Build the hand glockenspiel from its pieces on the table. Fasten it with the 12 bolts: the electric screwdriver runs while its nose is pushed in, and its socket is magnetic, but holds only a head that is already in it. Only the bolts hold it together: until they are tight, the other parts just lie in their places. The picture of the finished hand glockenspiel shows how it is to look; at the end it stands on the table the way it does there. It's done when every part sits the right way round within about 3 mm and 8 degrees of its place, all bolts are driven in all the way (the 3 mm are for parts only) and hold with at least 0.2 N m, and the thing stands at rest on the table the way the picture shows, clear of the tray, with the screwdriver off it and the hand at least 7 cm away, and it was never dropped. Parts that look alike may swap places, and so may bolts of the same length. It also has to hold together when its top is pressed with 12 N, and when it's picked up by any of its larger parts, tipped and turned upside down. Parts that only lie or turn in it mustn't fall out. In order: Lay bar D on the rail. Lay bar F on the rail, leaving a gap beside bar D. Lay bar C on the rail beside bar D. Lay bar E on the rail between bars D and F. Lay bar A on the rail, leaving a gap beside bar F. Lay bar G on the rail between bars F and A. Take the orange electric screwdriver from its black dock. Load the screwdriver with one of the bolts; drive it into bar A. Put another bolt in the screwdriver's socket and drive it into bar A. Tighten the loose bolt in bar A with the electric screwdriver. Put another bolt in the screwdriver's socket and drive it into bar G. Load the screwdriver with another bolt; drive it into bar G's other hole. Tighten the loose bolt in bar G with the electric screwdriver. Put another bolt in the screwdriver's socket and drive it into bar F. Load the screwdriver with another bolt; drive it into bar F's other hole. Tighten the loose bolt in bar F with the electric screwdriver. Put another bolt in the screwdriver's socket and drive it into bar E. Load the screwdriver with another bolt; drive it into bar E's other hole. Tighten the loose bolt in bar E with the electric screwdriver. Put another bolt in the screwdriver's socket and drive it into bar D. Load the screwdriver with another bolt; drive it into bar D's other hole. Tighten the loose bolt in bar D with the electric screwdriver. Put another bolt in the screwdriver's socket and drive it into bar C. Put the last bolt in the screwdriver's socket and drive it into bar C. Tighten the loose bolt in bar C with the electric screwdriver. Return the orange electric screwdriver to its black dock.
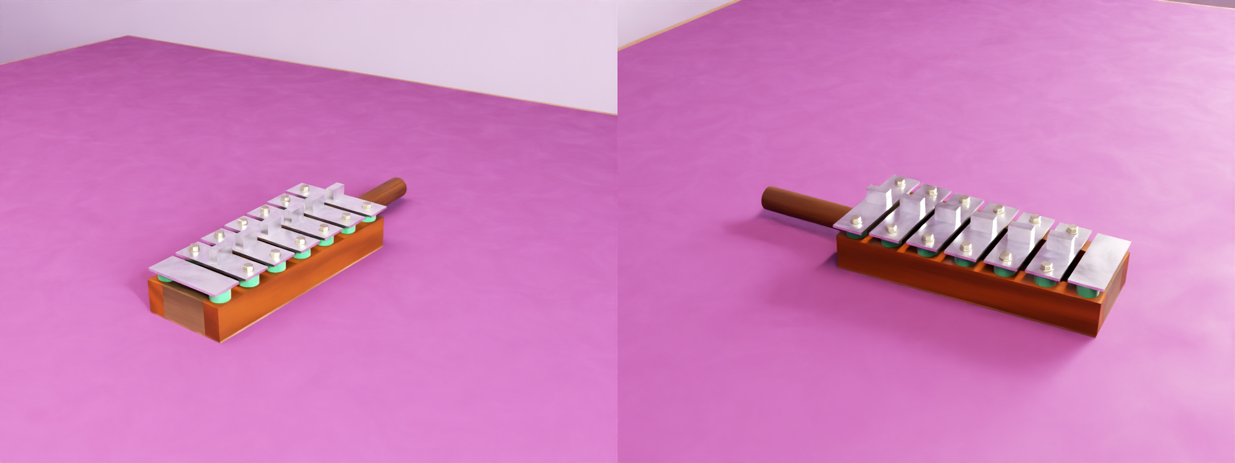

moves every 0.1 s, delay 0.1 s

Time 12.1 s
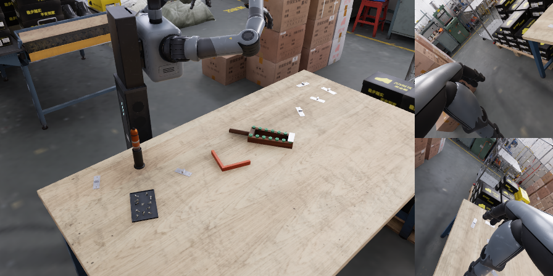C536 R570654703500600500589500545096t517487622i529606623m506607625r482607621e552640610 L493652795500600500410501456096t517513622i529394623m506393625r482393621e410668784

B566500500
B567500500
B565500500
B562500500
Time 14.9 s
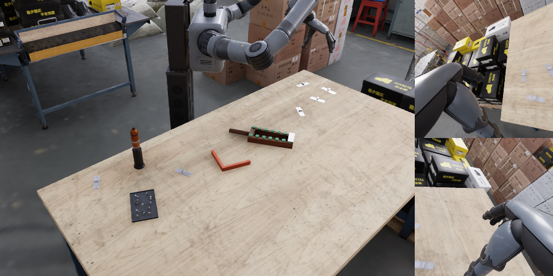C536 R620654622500600500595500470096t517487622i529606623m506607625r482607621e539640565 L630653741500600500405500530096t517513622i529394623m506393625r482393621e559662795

B500500417
Le502503498 B500500418
R500500502 L499499502 B500500420
R502500504 L499500504 B500500423
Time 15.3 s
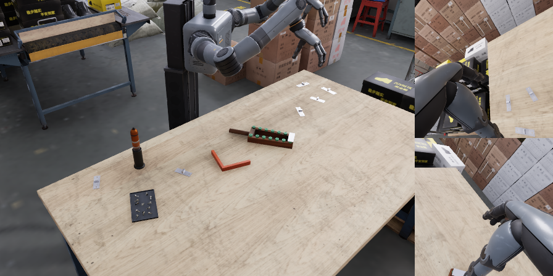C536 R601654591500600500584500446096t517487622i529606623m506607625r482607621e508640556 L640653704500600500416500553096t517513622i529394623m506393625r482393621e585663773

R503500505500499500500 L499501506500499500500 B500500427
R505500506500498500500 L499500508500498500500 B500500431
R506499506500498500500 L499499510500498500500 B500500436
R507499507500498500500 L500500511500498500500 B500500441
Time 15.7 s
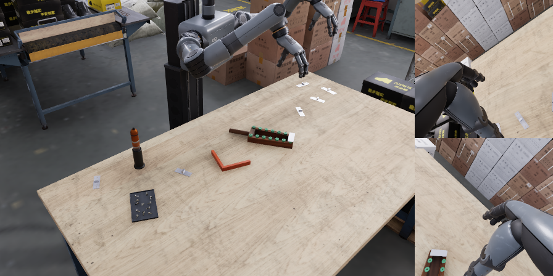C536 R580654571500600500572500431096t517487622i529606623m506607625r482607621e483640555 L641653673500600500428500569096t517513622i529394623m506393625r482393621e601664752

R509500507500498500500 L501500512500498500500 B500500447
R511500508500498500500 L502500513500498500500e494500509 B500500454
R512500508500497500500 L503500514500497500500 B500500461
R512499509499497500500 L503500516500497500500 B500500468
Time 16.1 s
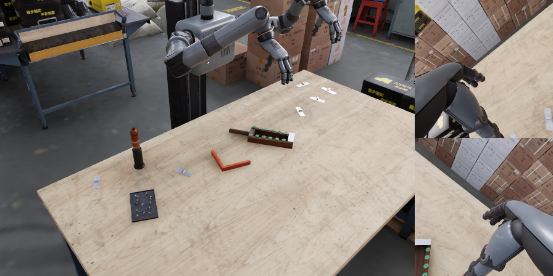C536 R566654561500600500563500422096t517487622i529606623m506607625r482607621e469639558 L638653655500600500437500578096t517513622i529394623m506393625r482393621e608665739

R513500509500497500500 L503500517500497500500e495503510 B500500474
R514500509500497500500 L503500517500497500500 B500500482
R514500509500497500500 L504500517500497500500 B500500490
R515499509500497500500 L504499518500497500500e494503509
